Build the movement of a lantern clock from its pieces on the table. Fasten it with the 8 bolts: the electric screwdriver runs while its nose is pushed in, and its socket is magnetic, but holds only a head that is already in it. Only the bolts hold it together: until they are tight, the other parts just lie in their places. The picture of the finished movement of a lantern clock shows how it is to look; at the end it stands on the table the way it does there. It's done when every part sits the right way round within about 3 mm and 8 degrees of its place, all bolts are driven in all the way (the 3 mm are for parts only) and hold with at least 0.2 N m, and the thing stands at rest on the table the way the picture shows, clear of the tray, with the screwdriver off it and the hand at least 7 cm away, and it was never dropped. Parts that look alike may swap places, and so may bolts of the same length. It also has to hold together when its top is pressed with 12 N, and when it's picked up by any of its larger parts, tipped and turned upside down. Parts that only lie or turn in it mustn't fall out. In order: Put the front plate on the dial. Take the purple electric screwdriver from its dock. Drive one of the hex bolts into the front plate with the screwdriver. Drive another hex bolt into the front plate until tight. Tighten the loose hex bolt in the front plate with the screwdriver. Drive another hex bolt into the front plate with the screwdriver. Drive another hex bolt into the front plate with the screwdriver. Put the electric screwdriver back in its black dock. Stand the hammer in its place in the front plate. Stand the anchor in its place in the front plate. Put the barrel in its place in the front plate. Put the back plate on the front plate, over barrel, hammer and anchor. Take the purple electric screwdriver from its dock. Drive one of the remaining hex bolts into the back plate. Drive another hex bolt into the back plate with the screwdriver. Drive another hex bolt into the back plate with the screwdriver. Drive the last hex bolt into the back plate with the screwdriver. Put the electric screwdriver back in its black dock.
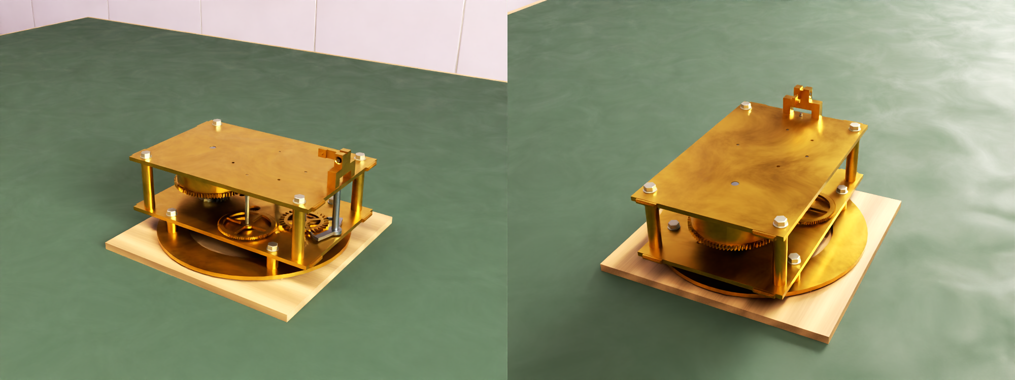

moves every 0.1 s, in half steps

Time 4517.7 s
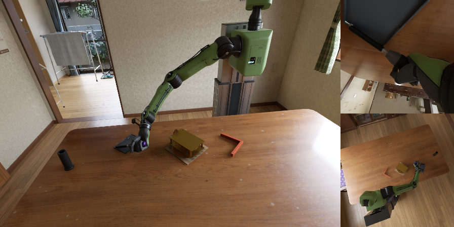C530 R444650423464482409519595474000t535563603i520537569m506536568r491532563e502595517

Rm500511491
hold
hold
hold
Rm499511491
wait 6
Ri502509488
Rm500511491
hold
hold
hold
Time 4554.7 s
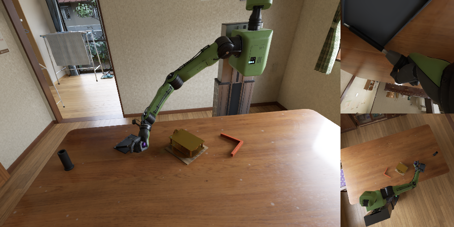C530 R443651423462481409518594472000t535563603i520537569m506536568r491532563e503597516

hold
hold
Rm499511490
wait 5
Ri501510488m500511491
hold
hold
hold
hold
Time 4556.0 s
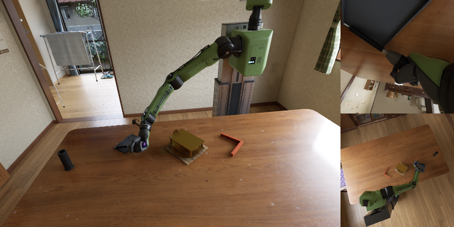C530 R443651423462480409518594472000t535563603i520537569m505536568r491532563e503597516

Rm501511491
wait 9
Rm500511491
hold
hold
hold
hold
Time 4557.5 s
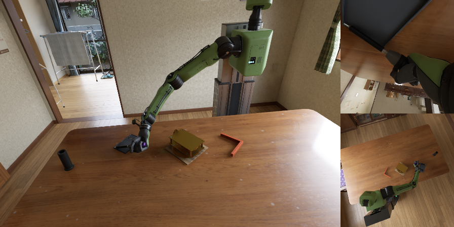C530 R443651423463481409518594472000t535563603i520537569m506536568r491532563e503597516

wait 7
Rm499511491
hold
hold
hold
hold
hold
Rm500511490
hold
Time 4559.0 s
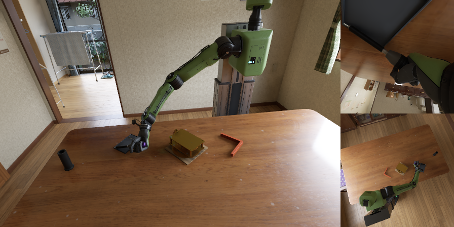C530 R443651423462480409518594472000t535563603i520537569m505536568r491532563e503597516

hold
Rm501511491
hold
hold
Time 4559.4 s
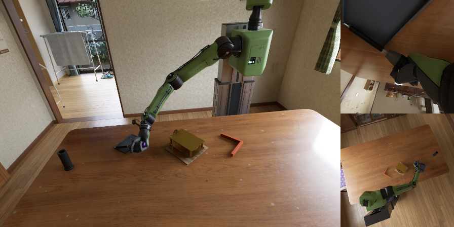C530 R443651423463480409518594472000t535563603i520537569m506536568r491532563e503597516

hold
hold
hold
hold
Rr500511490
hold
hold
Ri502509488
hold
Rm500511491
hold
hold
hold
hold
hold
Rm499511491r499511489
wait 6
Rm500511490
Ri501510488
R495498503
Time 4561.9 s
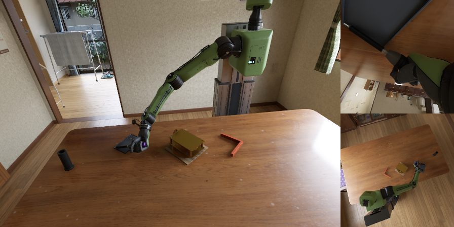C530 R443651423463480409518594472000t535563603i520537569m505536568r491532563e503597516

R493498504498500500500
R493498504
R495498505499498502500m501511491
hold
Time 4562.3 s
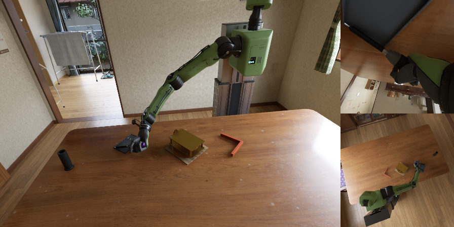C530 R442651423462480410518594471000t535563603i520537569m505536568r491532563e503598515

hold
R505500503500496500500
R511500501502496500500
R511500501
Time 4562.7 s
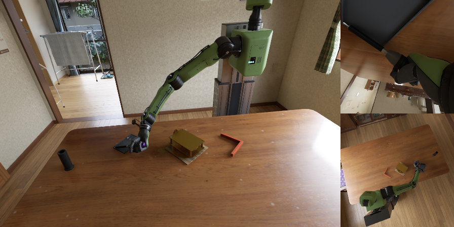C530 R443651423462480409517595472000t535563603i520537569m506536568r491532563e503597516

Rr499511490
R502498501500498498500
R499498502
R497496503m500511491
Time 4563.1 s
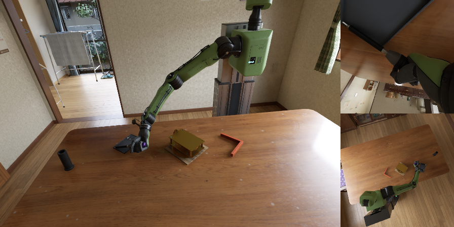C530 R443652424463481409518595473000t535563603i520537569m506536568r491532563e503597516

hold
hold
hold
hold
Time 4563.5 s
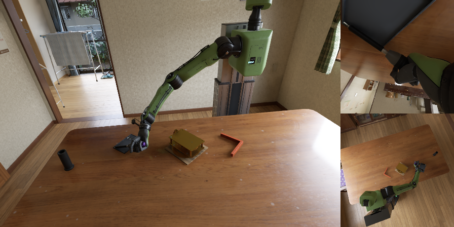C530 R443651424463481409518594473000t535563603i520537569m506536568r491532563e502597516

Rm499511490
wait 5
Ri501509488
hold
Rm500511491
hold
hold
hold
Rm501511490r499511489
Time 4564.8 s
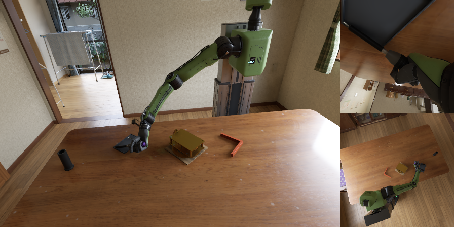C530 R443651424463481409518594473000t535563603i520537569m506536568r491532563e502597516

hold
hold
hold
hold
hold
hold
Rm500511491
Ri502509488
hold
hold
hold
hold
Rm499511490
hold
hold
Ri501509488
hold
hold
hold
hold
hold
Rm500511491
hold
hold
hold
hold
hold
Rm501511491
Ri501509487
hold
hold
hold
hold
hold
Rm500511490
hold
hold
hold
hold
Rm499511491
Rr499511490
hold
hold
hold
hold
hold
Rm500511491
hold
hold
hold
hold
hold
Rm501511490
hold
hold
hold
hold
hold
hold
hold
Rm500511491
hold
Ri502509488
hold
hold
Rm499511491
hold
Ri501509488
hold
hold
hold
hold
hold
Rm500511490
hold
hold
hold
hold
Rm501511491
hold
hold
hold
hold
hold
hold
hold
Rm500511491
hold
hold
Rm499511490
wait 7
Rm500511491
hold
hold
hold
hold
Rr500512490
hold
Rm501511490
hold
hold
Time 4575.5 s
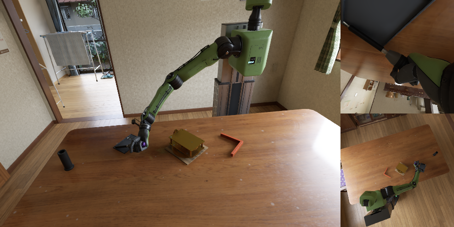C530 R443651424463481409518594473000t535563603i520537569m505536568r491532563e502597516

hold
hold
hold
Rm500511491
Rr499511489
hold
hold
Rm499511491
hold
Rr498511490
hold
hold
hold
hold
hold
hold
Rr500511489
Rm501511490
hold
hold
hold
hold
hold
hold
Ri501509487
Rm500511491
hold
hold
hold
Rm499511491r499511490
hold
hold
hold
hold
hold
hold
hold
Rm500511490
Ri501509488
hold
hold
hold
Rm501511491
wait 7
Rm500511491
hold
hold
Rm499511490
Rr498511489
hold
hold
hold
hold
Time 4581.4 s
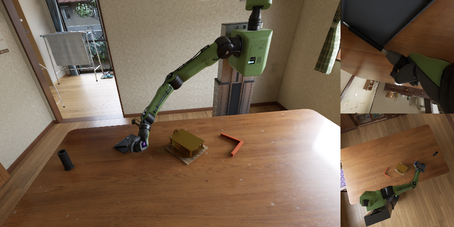C530 R443651424463481409518594472000t535563603i520537569m505536568r490532563e503597516

R500498500498500500500r499511490
R492500500496504501500
R485500500496506501500m501511491
R491500498r500511489
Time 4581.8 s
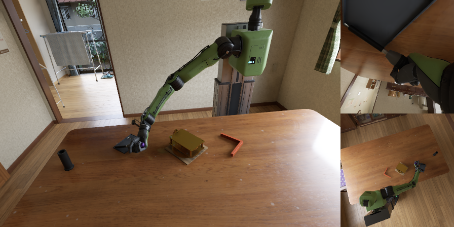C530 R441651423460478411517594470000t535563603i520537569m505536568r490532563e504599514

hold
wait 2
Ri502509488
hold
R505500503
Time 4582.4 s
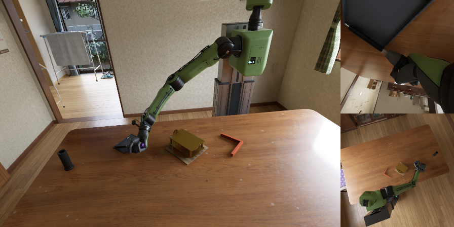C530 R441651423460479411516594470000t535563603i520537569m506536568r491533563e504599514

R511502501501496498500
hold
hold
R501498504
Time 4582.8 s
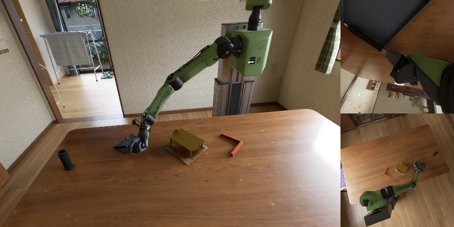C530 R442652423461480410516594472000t535563603i520537569m506536568r491533563e503598515

R499496502
hold
Rm500511490
hold
R500498502
Ri501509488
Rm499511491
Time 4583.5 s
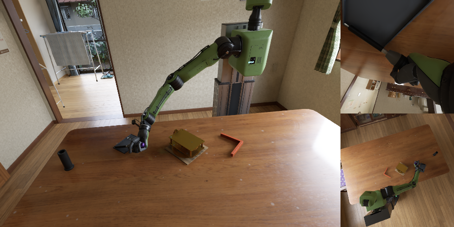C530 R442651423460480410517594471000t535563603i520537569m505536568r491532563e503598515

hold
hold
hold
hold
hold
Rm500511491
hold
hold
hold
Rm501511491r499511488
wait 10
Rm500511490
hold
hold
hold
Rr500511489
hold
hold
Rm499512491r499511489
hold
hold
hold
hold
hold
Rm500511491
hold
hold
hold
hold
Rm501511491
hold
hold
hold
hold
hold
Rr499511490
hold
hold
hold
Rm500511490
hold
hold
hold
Rm499511491r499511489
hold
hold
hold
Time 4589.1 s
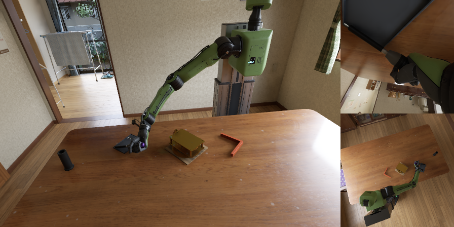C530 R442651423460480410517594471000t535563603i520537569m506536568r491532563e503598515

hold
hold
Rm500511491
hold
hold
hold
Rm501511490
Rr500511489
hold
hold
hold
hold
hold
Rr499511489
hold
hold
hold
Rm500512491
hold
hold
hold
Rm499511491
hold
hold
hold
hold
hold
hold
Rm500511490
hold
hold
Rm501511491
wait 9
Rm500511491
hold
hold
hold
Rr499511488
Rm499511490
hold
hold
hold
Rr499511489
hold
hold
R503498503502498500500m500512491
R505494505503496497500
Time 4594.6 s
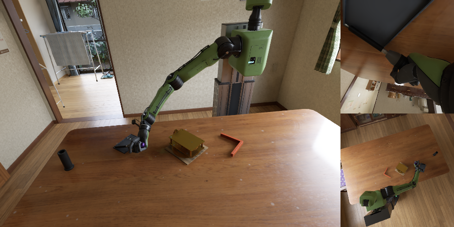C530 R442651423461481410517595472000t535563603i520537569m505536568r491532562e503598515

R507490504505496497500
R511486501507496496500
R514482498510496498500m501511491
R514474498512496497500
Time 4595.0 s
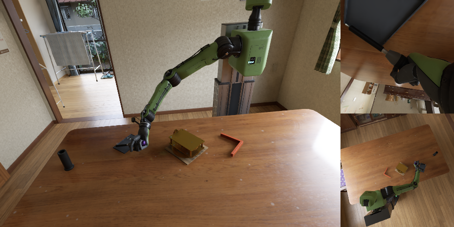C530 R444649423463486408520595478000t535563603i520537569m506536568r491532562e500593518

R515470500515494496500
R515474500515496496500
R513482501512496497500
R506488500
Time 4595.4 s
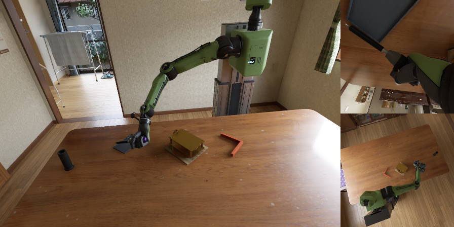C530 R446645423465496406523596487000t535563603i520537569m506536568r491532562e495582519

hold
R500498502502500500500m499511490
hold
hold
Rr499511490
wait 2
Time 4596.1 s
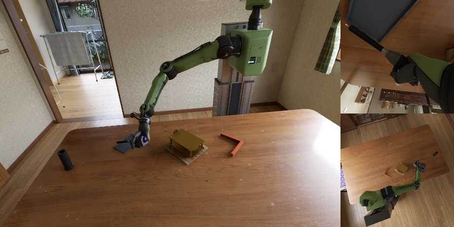C530 R446645423465496406524596487000t535563603i520537569m505536568r491532563e495581519

hold
hold
hold
hold
hold
hold
hold
Rm500512491
hold
Rr500512490
hold
hold
hold
hold
Rr499511490
hold
hold
hold
hold
hold
hold
hold
hold
Rm501511490r498511490
hold
hold
Rm500511490
hold
hold
hold
Rr499511490
hold
hold
hold
Rm499511490
Rr500511490
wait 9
Rr499511490
Rm500511491
hold
hold
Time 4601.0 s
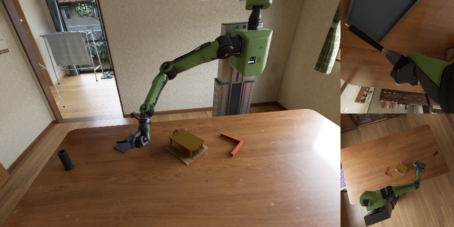C530 R446645423465496406524596487000t535563603i520537569m506536568r491532563e495581519

hold
hold
Ri501509487
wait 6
Rm501511490
hold
hold
Rr498511490
Rm500511490
hold
hold
hold
hold
Rm499511490r499511490
hold
hold
hold
Rr500512490
Ri502509487
hold
Rm500511491
hold
hold
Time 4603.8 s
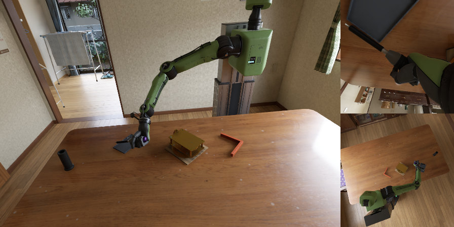C530 R446645423465496406524596487000t535563603i520537569m505536568r491532563e495581519

Ri501509487
hold
hold
hold
hold
Rr499511490
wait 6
Rm501511490
Rr498511490
hold
hold
hold
Rm500511490
hold
Rr499511490
hold
Rm499511491
hold
hold
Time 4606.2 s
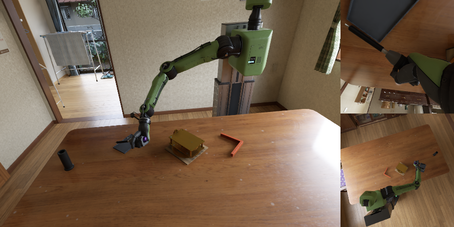C530 R446645423465496406524596487000t535563603i520537569m505536568r491532563e495581519

Rr500511490
hold
hold
Rm500511490
hold
hold
hold
hold
hold
hold
Ri501509487
hold
Rr499511490
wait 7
Rm501511491
hold
hold
hold
hold
Rm500511490
hold
hold
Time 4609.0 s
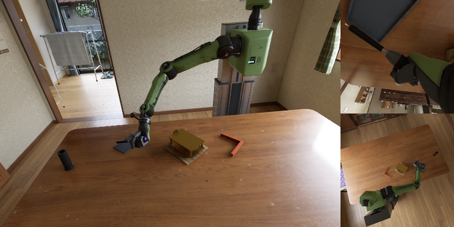C530 R446645423465496406524596487000t535563603i520537569m506536568r491532563e495581519

Rm499511490r498511490
hold
R502490500
R502474500e500476500
R500458500e500460500
R502450501r499511490e500450502
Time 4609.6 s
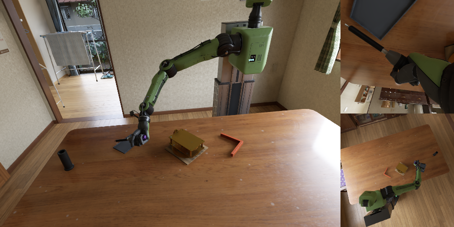C530 R446641423465496406524596487000t535563603i520537569m505536568r490532563e495577519

R503452503e500452502
R502462501
R500480502
Rr500512490
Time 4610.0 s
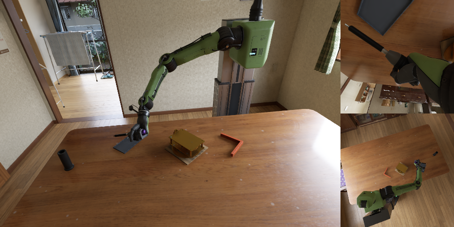C530 R446633423465496406524596487000t535563603i520537569m505536568r490532563e495569519

hold
hold
Rm500511491
hold
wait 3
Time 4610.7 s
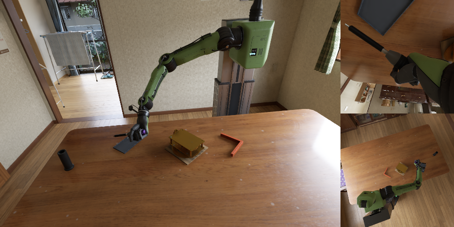C530 R446633423466496406524596487000t535563603i520537569m506536568r491532563e495569519

hold
Rm501511490
hold
R502498501
hold
hold
Rm500511491
hold
Rr498511490
hold
Rm499511490
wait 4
Rr500511490
hold
hold
hold
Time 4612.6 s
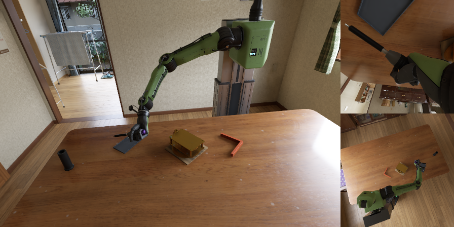C530 R446633423466496406524596487000t535563603i520537569m505536568r491532563e495569519

hold
hold
hold
Rm500511491
hold
Ri502509487
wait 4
Ri501509487
Rr499511490
hold
hold
Rm501511490
hold
hold
hold
R504496501m500511490
R508496500501498496500
